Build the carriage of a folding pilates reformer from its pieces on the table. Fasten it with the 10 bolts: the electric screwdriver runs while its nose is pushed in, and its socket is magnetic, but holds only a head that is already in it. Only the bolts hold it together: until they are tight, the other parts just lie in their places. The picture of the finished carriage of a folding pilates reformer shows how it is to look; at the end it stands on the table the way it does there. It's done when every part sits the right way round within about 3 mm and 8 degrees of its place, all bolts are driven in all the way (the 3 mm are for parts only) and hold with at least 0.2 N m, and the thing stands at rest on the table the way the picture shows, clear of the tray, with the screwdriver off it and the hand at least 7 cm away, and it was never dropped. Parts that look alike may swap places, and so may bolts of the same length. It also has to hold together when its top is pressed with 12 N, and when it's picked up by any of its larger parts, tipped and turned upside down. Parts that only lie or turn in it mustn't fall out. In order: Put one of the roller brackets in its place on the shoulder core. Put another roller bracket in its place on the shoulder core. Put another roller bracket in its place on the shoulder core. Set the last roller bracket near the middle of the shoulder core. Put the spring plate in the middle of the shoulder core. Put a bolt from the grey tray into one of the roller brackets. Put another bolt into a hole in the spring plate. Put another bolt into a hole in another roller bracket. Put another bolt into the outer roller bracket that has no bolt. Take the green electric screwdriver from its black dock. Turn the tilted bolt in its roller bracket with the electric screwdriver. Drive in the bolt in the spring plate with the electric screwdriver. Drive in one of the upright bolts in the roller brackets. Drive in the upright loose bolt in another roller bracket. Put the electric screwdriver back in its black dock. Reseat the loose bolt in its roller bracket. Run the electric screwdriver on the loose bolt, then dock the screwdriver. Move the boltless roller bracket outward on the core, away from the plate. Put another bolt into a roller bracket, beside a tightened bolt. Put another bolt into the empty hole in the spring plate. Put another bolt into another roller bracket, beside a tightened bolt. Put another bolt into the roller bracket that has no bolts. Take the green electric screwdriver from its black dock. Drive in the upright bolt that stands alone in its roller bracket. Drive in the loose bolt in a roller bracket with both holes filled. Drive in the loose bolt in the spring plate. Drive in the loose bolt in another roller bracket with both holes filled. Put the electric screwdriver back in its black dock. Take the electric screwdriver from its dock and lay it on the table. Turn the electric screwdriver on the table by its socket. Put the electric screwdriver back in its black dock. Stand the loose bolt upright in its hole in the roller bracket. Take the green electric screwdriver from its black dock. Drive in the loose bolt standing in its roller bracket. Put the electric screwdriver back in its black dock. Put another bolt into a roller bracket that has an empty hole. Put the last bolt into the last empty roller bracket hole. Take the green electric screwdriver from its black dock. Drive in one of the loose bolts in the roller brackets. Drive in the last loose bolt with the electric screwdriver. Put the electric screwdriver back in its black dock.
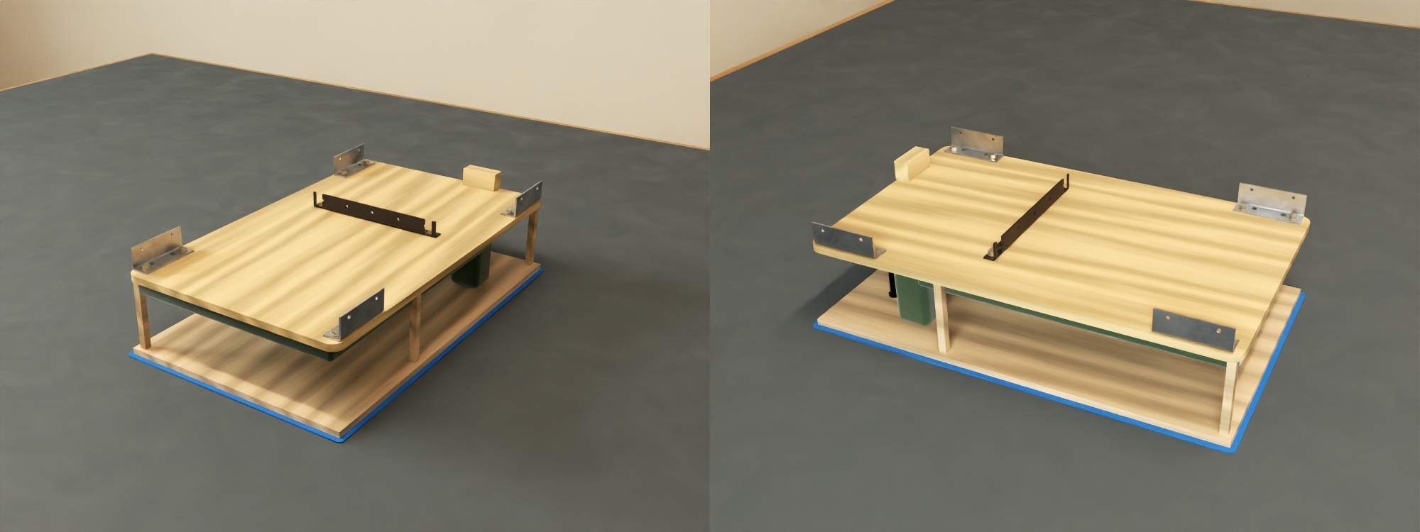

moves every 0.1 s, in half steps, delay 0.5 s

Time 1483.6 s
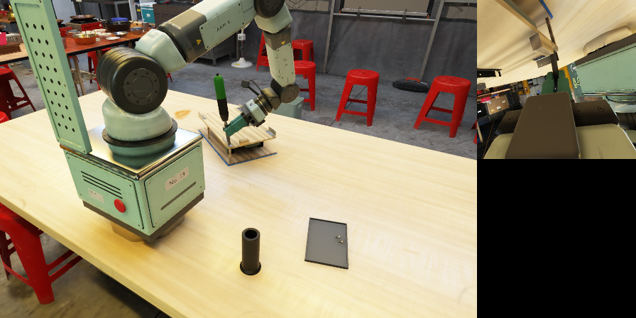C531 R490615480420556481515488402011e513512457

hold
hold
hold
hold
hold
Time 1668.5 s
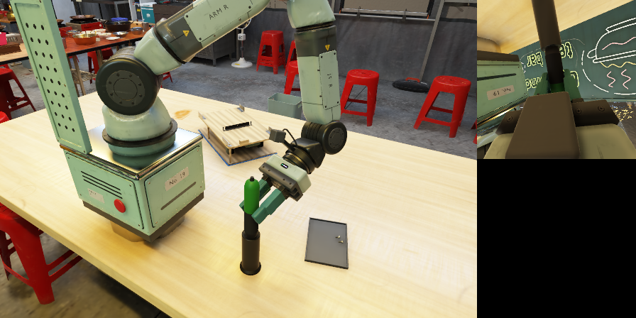C531 R504605367430548447559499420030e522500411

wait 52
R500500500
hold
R501500502
hold
hold
hold
hold
hold
hold
hold
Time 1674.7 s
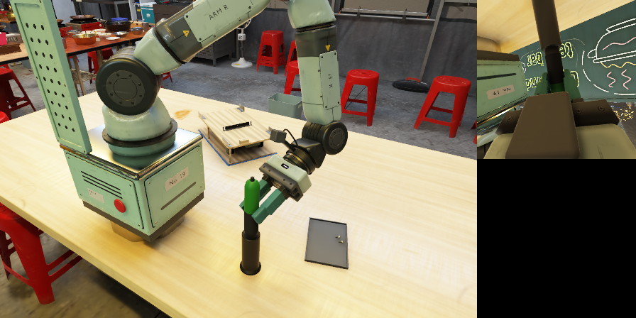C531 R504605367430548447559499420030e523500411

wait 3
R500502500500500500514
R500502500500500500506
hold
hold
R500500500502500499514
hold
R500500500500500500500
hold
R501500502500500500510
R508496506
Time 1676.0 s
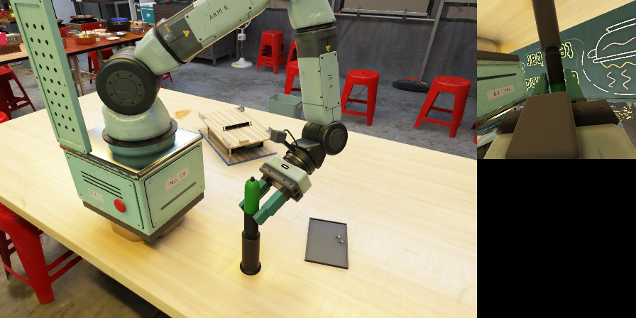C531 R504605367430548447559499420036e523500411

R519494515
R532492525
R543490531
R550486533
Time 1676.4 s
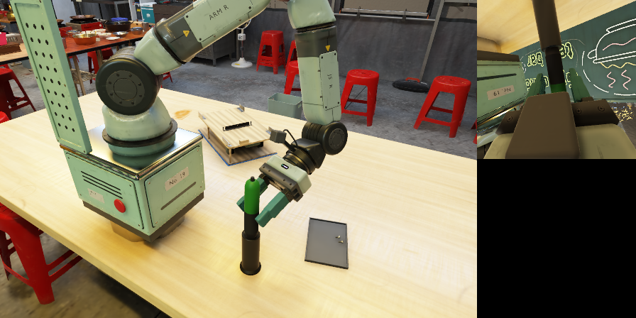C531 R504605367430548447559499420057e523500411

R545484530
R534490524
R524494516
R512498508
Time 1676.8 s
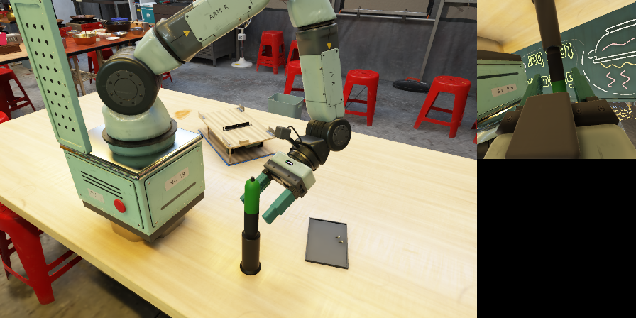C531 R509604371430548447559499420060e523500413

hold
hold
hold
hold
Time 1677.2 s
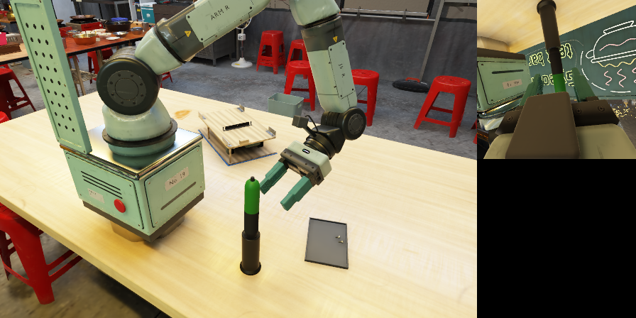C531 R518602377430549448559499420060e523500415

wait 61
R498500504499502498500
R498502510496506495476
R498504515494510490500
R497506521492514485500
R498508531489518481500
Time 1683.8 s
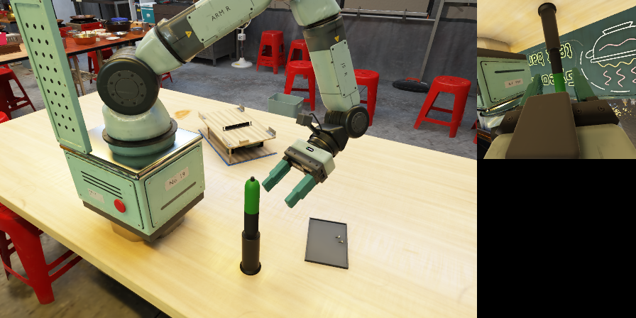C531 R519601377430548447559499420060e523501415

R499508538486522478500
R497506542487526476500
R497504542487526476500
R497506542485528476500
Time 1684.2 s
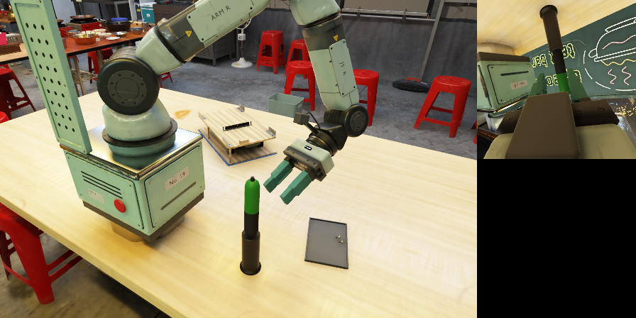C531 R518602380430551450554492416036e522500417

R500508543485528476500
R500508543487528479500
R500508543487530479500
R500506543487530479500
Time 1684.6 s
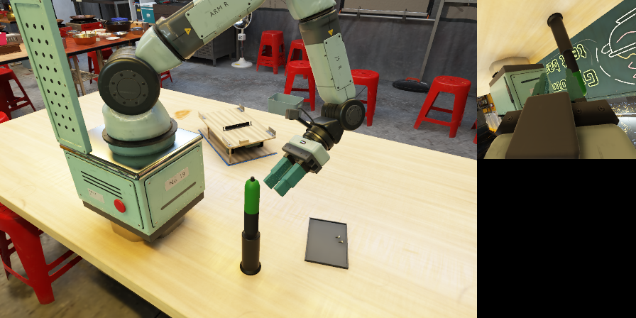C531 R517603388431558457536476410036e520498421

R500506543487530479500
R500506545487530482500
R498506544487530482500
R496508544487532482500
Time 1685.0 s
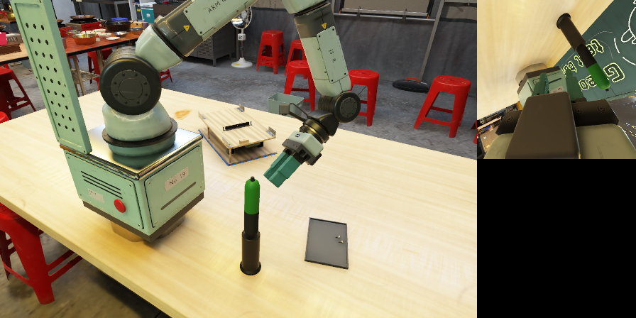C531 R517605397433565464512462408036e518496425

R493506543488532484500e488488508
R493508543488534484500
R494508542488534484500
R492508539490534485500
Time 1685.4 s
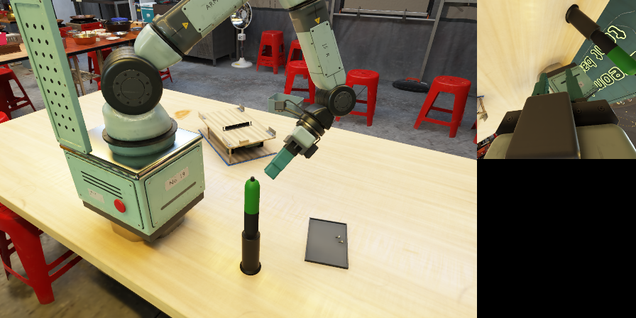C531 R517606407435571472487453413036e515494429

R487508540488534486500
R489508539489534488500
R489506542489534488500
R490504540489534488500
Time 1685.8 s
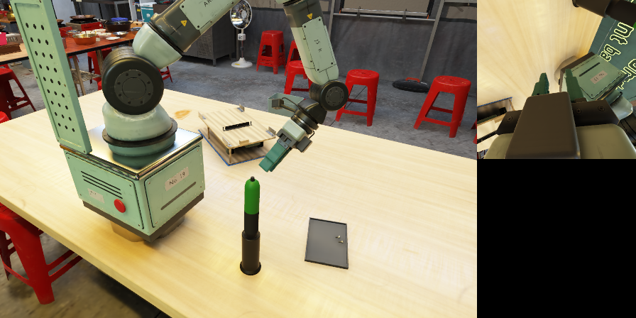C531 R516608415439577481461449423036e513492431

R490506540491536489500
R492506539492536491500
R490506540492536491500
R491506542492536491500
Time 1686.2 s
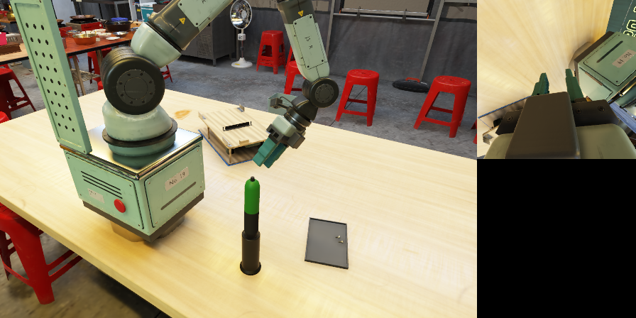C531 R513610424442581489439448440036e510490434

R491506542492536491500
R491506542493536492500
R491504542493538492500
R490504543493538495500
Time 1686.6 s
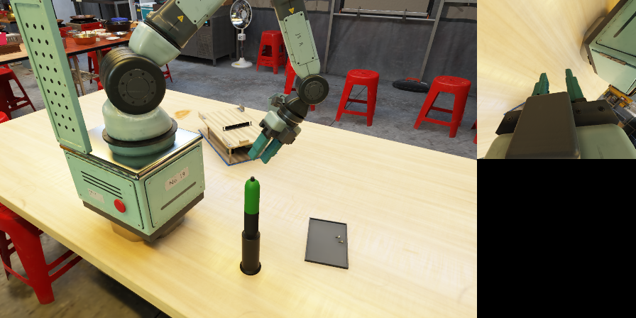C531 R511611432446584498422450462036e507488437

R491502542493538495500
R489504542495538497500
R489506539495538497500
R486506539496538498500
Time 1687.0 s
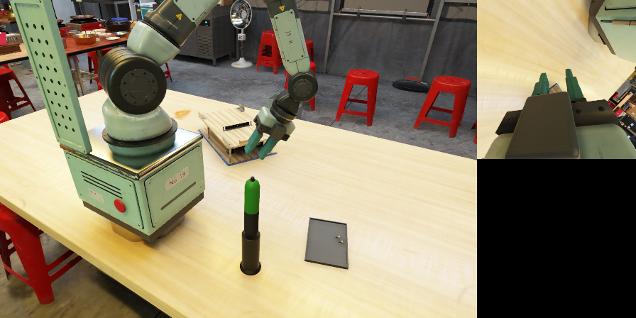C531 R509612441452588507413453487036e504486440

R483504539497536497500
R483502539496538498500
R485500537497538500500
R486502536498538501500
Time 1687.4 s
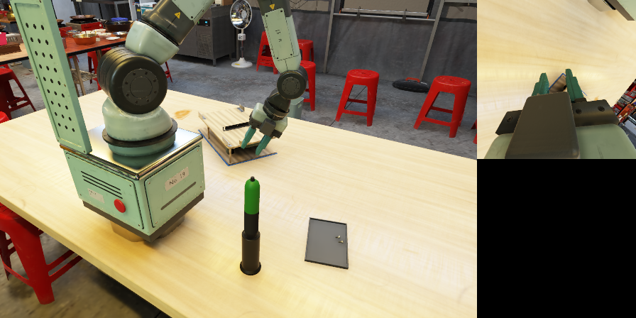C531 R507613450457589515411456514036e501485442

R485504534498536501500
R481504536498536501500
R482504537498538501500
R483504539500538503500
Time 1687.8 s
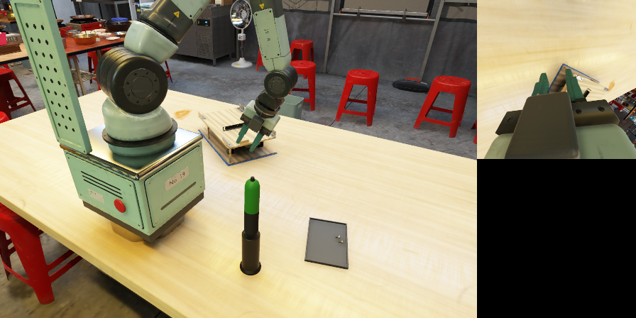C531 R504614458463590523418457538036e499484443

R486504539501538504500
R485504537501536504500
R485508534501534504500
R487514527501528504500e513512502
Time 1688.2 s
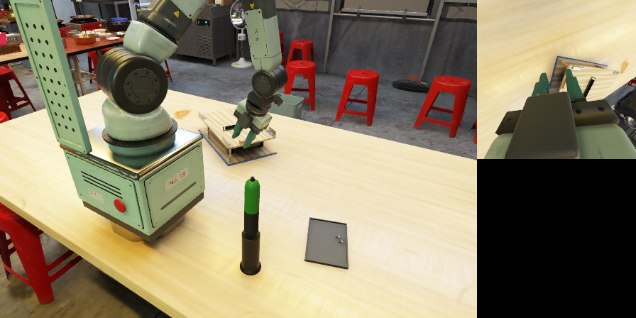C531 R500615465470590531432457559036e497483444

R490520522503524503500
R493522517501516502500
R497522508501510502500
R500518506
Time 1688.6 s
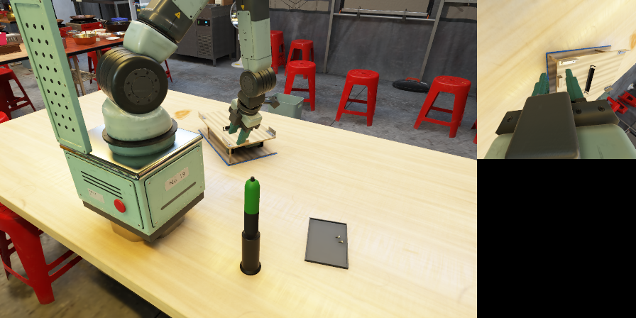C531 R497616473476589539451455575036e497483445

R500514503
hold
R500502500
hold
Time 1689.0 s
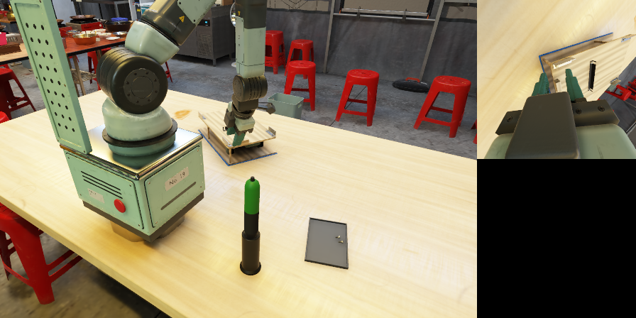C531 R496620477480588542462453580036e501487447

hold
hold
hold
hold
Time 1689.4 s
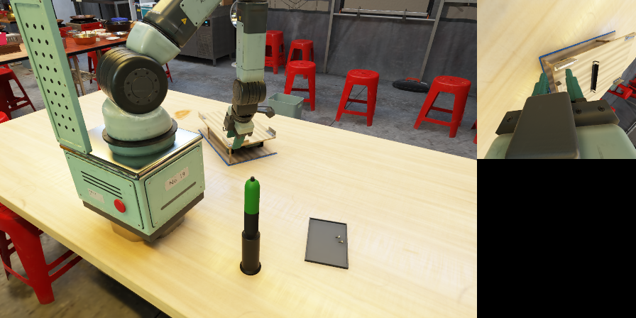C531 R495622477480588543462453580036e502489448

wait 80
R502498499
R502496499
R499494496497498497514
R495494491496494495500
R488496486492490491500
R479502482487484488500
R473506481484480485500
R470508481483476483500
R469510479481476482500
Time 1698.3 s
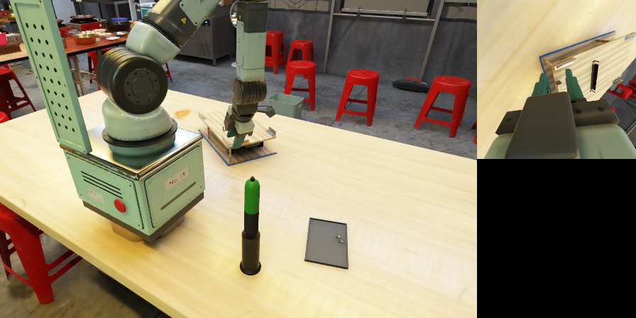C531 R495621476481589542461454580042e500487448

R462512478480474483500
R462510478480474483500
R466510479478474484500
R470512481480474486500
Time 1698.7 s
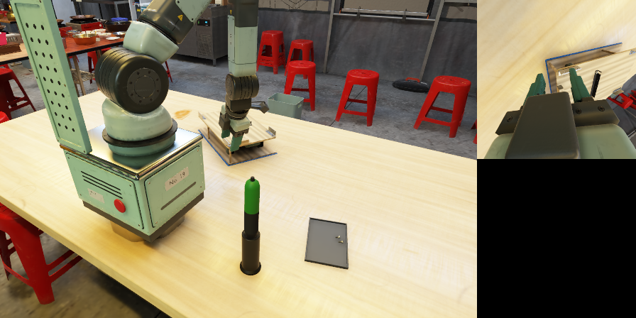C531 R491622473485594531448466578050e493485453

R472516480480476489500
R477522483484480490500
R482528489489486494500
R489536494492492497500
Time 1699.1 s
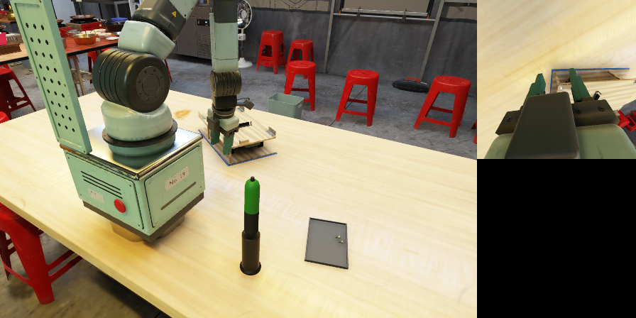C531 R484624468493598516431483570050e479485464

R497544497496496498500
R502546499
R500538503
R498528501
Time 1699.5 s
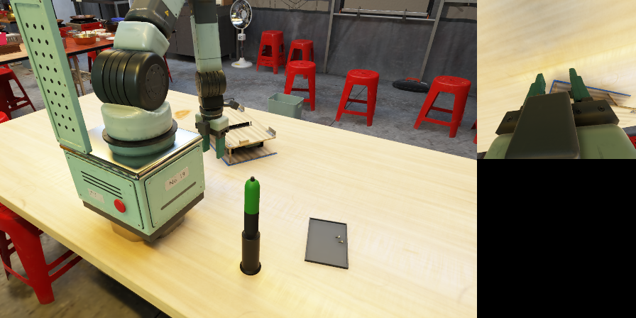C531 R478628465499600502420498559050e466490475

R498518501
R498510501
R500504500
hold
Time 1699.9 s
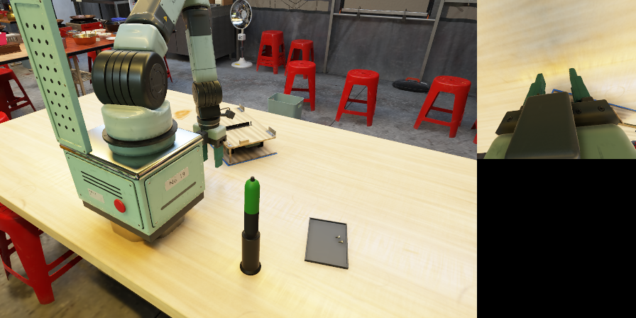C531 R478636464500600500418500557050e463501483

hold
hold
hold
hold
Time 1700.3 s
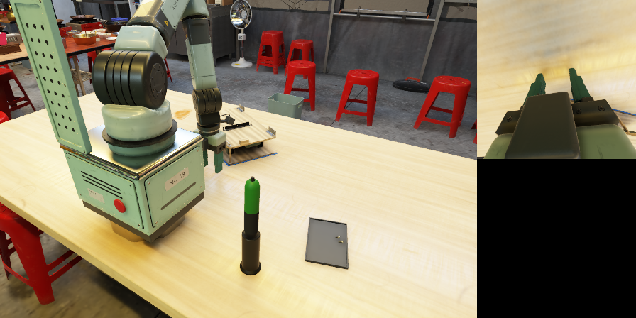C531 R477640464500600500418500557050e463504486

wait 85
R503502497
R509502492
R519502486
R528502481
R534502478
R537502476
R534504475
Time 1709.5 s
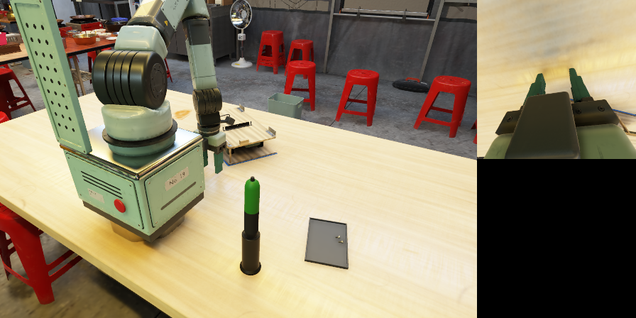C531 R478640464500600500418500557050e463504486

R531506478
R522504483
R515502487
R508500493
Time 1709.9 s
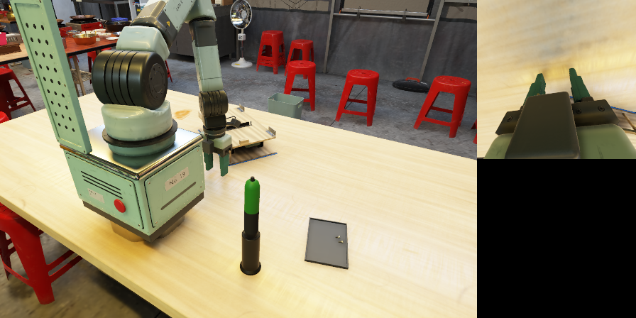C531 R484641460500600500418500557050e470506485

hold
hold
hold
hold
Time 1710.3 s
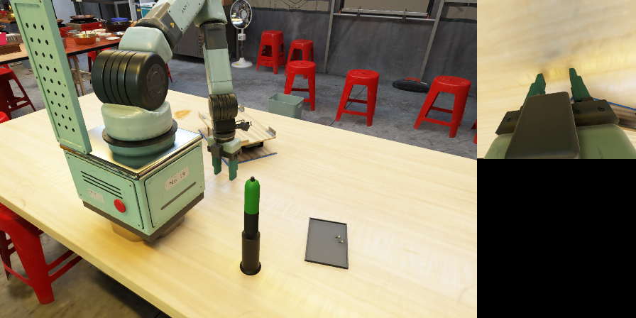C531 R490641456500600500418500557050e475508484

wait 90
R500494500
R500486500
R500472500
R500462500
R500450500
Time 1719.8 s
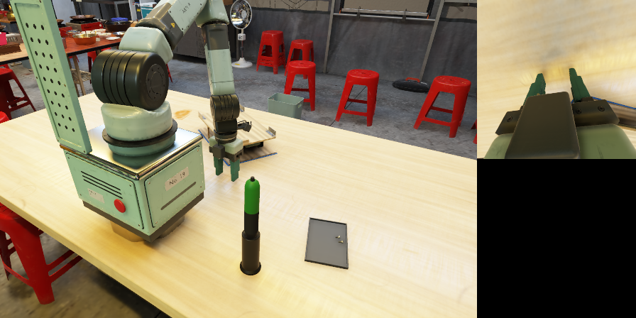C531 R490641455500600500418500557050e475508484

R502442499500498500465
R503444500500494500500
R503454503500488500500
R502466506498480501500e514454446
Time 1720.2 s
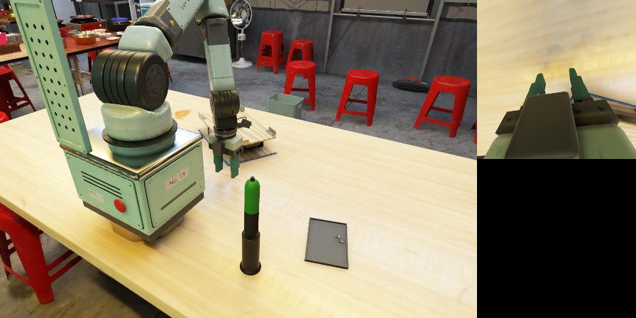C531 R490636455500600500418500557050e475501480

R504476507498472501500
R506486510500466500500
R506494510500464500500
R505496512500462500500
